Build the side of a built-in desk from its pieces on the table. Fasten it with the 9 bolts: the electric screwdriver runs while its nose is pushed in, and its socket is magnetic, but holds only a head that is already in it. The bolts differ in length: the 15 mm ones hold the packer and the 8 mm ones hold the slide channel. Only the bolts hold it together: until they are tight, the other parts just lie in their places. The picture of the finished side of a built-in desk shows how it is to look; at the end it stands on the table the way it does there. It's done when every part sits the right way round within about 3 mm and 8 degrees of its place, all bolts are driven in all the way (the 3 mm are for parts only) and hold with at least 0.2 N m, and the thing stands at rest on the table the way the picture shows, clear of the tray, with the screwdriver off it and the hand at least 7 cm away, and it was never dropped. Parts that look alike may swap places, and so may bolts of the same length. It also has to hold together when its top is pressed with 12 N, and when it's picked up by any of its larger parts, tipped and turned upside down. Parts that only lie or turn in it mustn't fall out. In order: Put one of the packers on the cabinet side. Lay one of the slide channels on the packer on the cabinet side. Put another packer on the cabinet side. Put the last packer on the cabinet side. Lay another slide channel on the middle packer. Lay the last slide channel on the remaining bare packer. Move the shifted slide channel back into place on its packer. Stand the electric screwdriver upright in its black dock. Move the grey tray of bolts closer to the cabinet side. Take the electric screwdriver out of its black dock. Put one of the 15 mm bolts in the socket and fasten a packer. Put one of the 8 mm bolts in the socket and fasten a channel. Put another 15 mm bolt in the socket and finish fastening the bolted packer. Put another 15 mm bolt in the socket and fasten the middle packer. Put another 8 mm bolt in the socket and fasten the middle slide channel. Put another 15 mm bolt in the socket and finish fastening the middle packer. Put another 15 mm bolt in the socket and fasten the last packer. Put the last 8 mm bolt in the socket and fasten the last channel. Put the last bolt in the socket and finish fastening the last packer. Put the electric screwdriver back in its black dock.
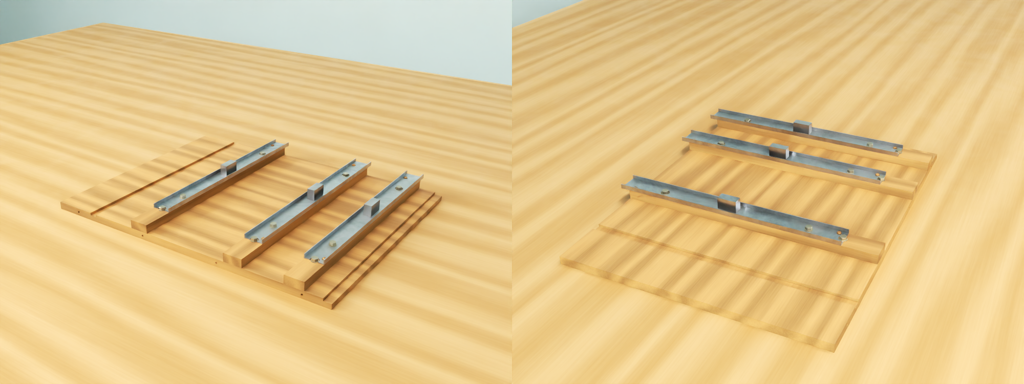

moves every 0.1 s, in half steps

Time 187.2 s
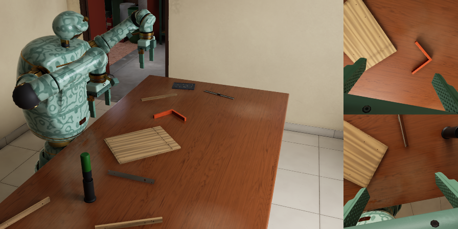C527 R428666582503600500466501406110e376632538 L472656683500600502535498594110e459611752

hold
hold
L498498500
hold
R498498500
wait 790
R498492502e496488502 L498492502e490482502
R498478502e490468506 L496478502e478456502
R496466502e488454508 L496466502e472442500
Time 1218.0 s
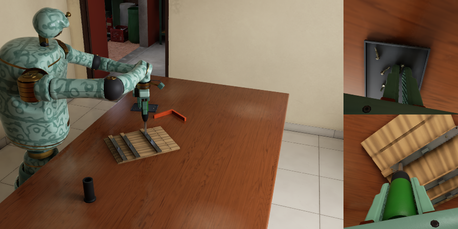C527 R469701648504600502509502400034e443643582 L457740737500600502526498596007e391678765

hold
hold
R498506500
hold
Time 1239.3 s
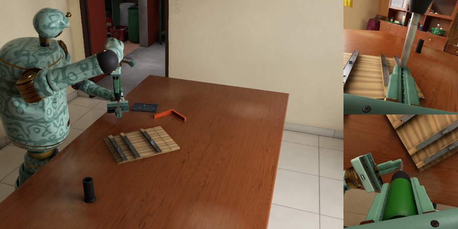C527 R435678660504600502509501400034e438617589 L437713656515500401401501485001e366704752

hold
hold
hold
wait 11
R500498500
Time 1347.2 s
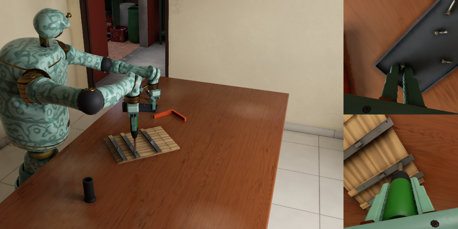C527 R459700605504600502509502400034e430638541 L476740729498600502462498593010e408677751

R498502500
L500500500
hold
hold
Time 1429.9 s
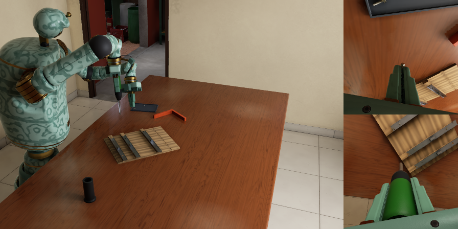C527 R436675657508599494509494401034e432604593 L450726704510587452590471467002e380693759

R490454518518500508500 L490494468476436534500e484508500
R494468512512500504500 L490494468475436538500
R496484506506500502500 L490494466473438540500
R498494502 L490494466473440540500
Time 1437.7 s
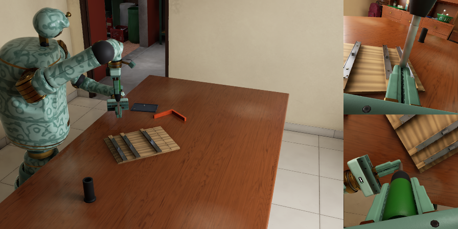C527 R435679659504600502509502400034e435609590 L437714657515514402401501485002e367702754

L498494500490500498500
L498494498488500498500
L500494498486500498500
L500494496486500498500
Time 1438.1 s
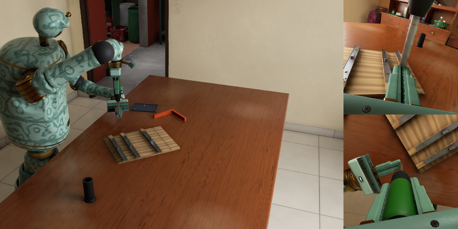C527 R435679659505600502509501400034e435609590 L437713657515506401401501485002e365705751

L498496498486500498500
L498496498488500498500
hold
R498502498 L498494498496500500500
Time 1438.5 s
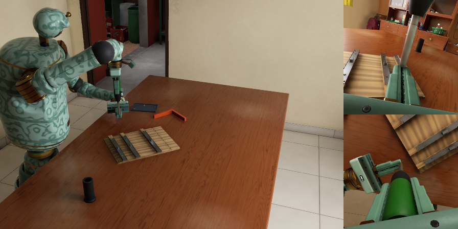C527 R435679659505600502509501400034e435609590 L437713656515500401401501485002e364707748

R498500500
R500498500
R500498500
hold
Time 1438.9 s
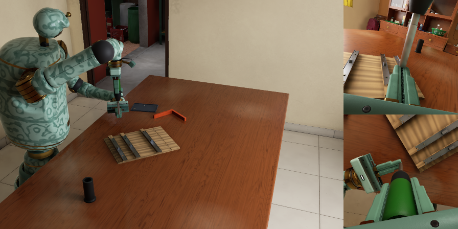C527 R435679660504600502509501400034e435608590 L437713656515500401401500485001e364707748

R498500498
hold
hold
R500502500
hold
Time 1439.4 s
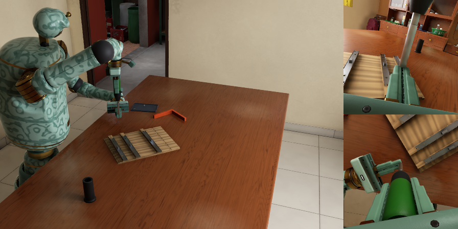C527 R435679659504600502509501400034e435608590 L437713656515500401401500485001e364707748

hold
hold
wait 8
R500498500
R500496500
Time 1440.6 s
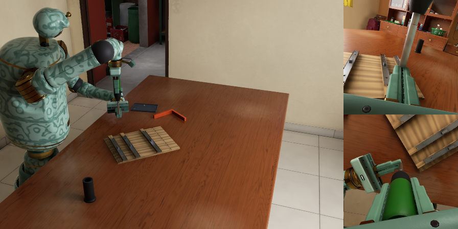C527 R435678659504600502509501400034e435608590 L437713656515500401401500485001e364707748

R498494500 L500498500500500498514
L498500500500500498506
hold
hold
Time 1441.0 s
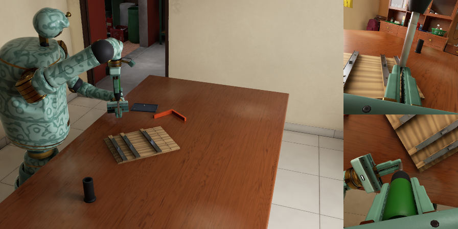C527 R435678659505600502509501400034e434608590 L437713656515499401401501485004e363707748

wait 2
R500494498
R500492498
R498488500
R498484500
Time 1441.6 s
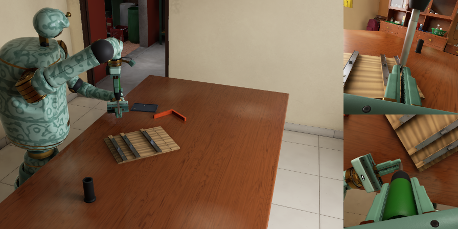C527 R435677659505600502509501400034e434607590 L437713656515499401401501485004e363707748

R498480500
R498478500
R498480500
R500484500
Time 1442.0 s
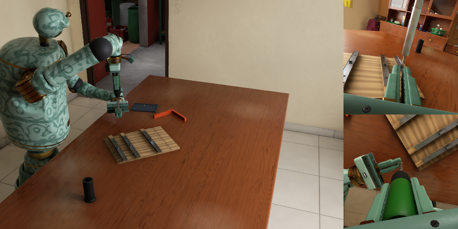C527 R435673659505600502509501400034e433605589 L437713656515499401401501485004e363707748

hold
hold
hold
hold
hold
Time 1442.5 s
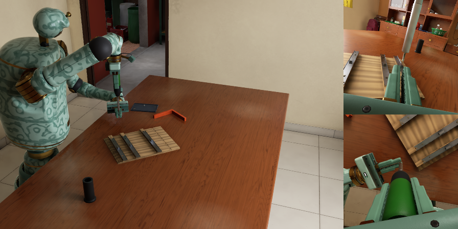C527 R435672659505600502509501400034e433605589 L437713656515499401401501485004e363707748

hold
R498496500
hold
hold
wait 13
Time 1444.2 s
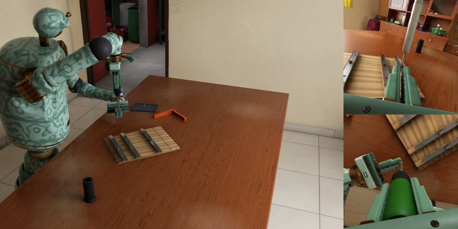C527 R435672659505600502509501400034e433605589 L437713656515499401401501485004e363707748

hold
hold
hold
hold
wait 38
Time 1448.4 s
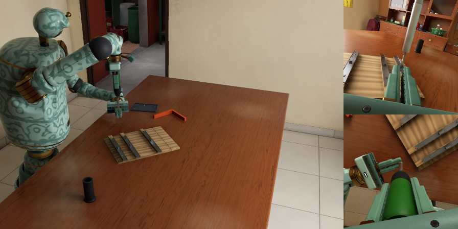C527 R435672659505600502509501400034e433605589 L437713656515499401401501485004e363707748

hold
hold
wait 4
R500502494 L500500502502500496500
R504510486 L502500506508500486500
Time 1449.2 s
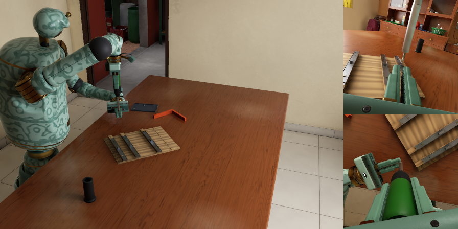C527 R435673659505600502509501400034e433605589 L437713657515500401401504485004e363707748

R510520474 L502502512516502470500
R517530462 L504504520525504456500
R519540454e517534456 L506506528529506446500
R521546450 L506504532533508438500
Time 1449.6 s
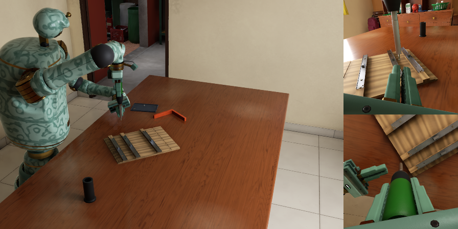C527 R439681651505600502509502400034e435610582 L438715662514513402408539492004e364705751

R519550454 L506506532535510436500
R512546466 L506506532535514436500e502488510
R504540480 L504506532535518438500
R500532490 L504506534535520438500
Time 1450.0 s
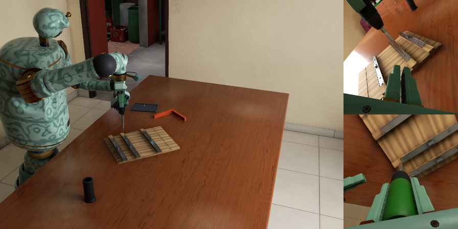C527 R441691644505600502509502400034e438617576 L439717669515532406437576516004e364703754

R500522496 L506506534535524438504
L506506532533528440500
L506506532533530442500e510490508
L504506534535530444500
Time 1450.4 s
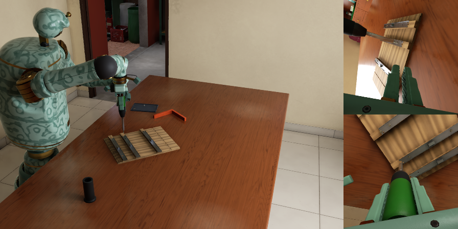C527 R441693644505600502509501400034e439619576 L440720676514548413481587545007e366700756

L504506534535534444500
L504506534533538446500
L506504534533540448500e512490506
L503506536533542448500
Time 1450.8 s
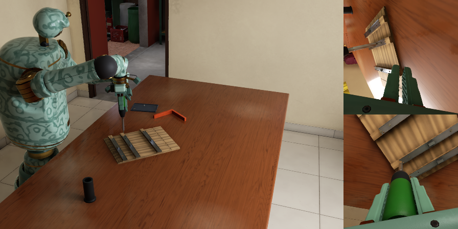C527 R441693644505600502509501400034e439619576 L442722685513563423530571563007e368698758

L504504534533544450500
L504506534533546454500
L504506534533548456500
L503504536533552456500
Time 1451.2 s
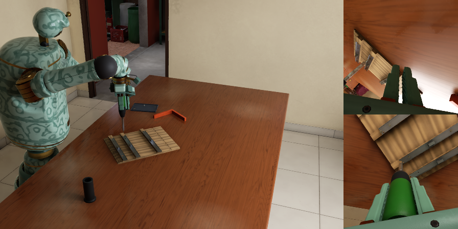C527 R441693644505600502509501400034e439619576 L443724693513575435572538558007e371695760

L503502536531554458500e516492504
L503504536531554462500
L505504536531556464500
L503502536530558466500
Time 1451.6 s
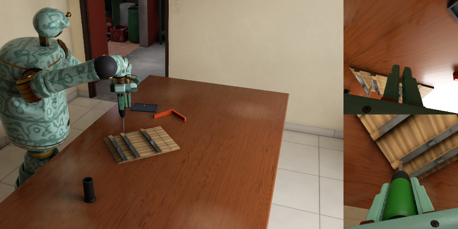C527 R441693644505600502509501400034e439619576 L445725701511585449596503527007e375693761

L503504536528560470500e518492500
L503504536528562472500
L505502536528564474500
L505502536528564478500
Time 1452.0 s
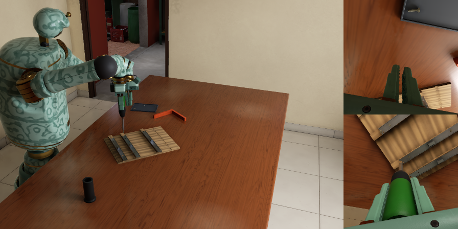C527 R441693644505600502509501400034e439619576 L446726709509592463596483479007e378690762

L503502536528564480500e518494496
L503502538528566482500
L503502538526568486500
L503502536526568488500
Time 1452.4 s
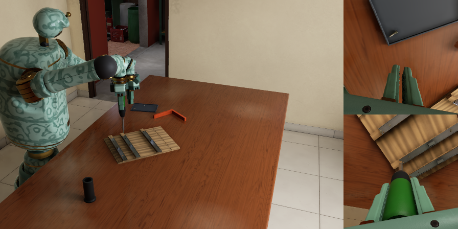C527 R441693644505600502509501400034e439619576 L447726718505597478571481432007e382689762

L503500536524568490506e514498494
L503502536524568494500
L504508534522562498496
L504520530520552500500
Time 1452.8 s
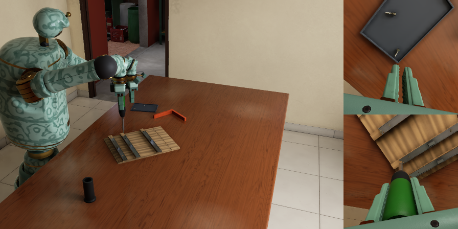C527 R441693644505600502509501400034e439619576 L448728725502600493531493405008e384688761

L502528520514538500500
L500532510506520500500e492528480
L500526502
L498514500
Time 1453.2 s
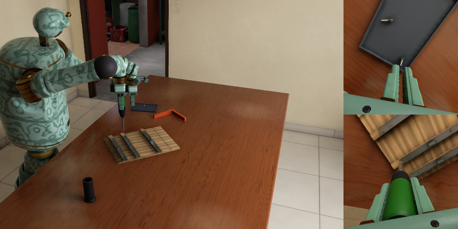C527 R441693644505600502509501400034e439619576 L448734727501600497518497402008e384693757

hold
hold
hold
hold
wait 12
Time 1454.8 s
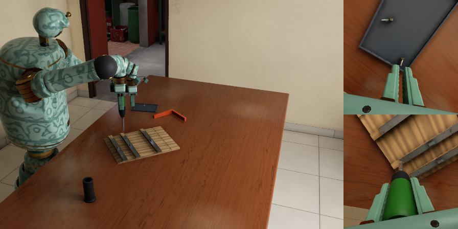C527 R441693644505600502509501400034e439619576 L448734727501600497518497402008e383693757

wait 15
L500500500500500500503
L504502498500500500503
L510506498500500500491
L512508498
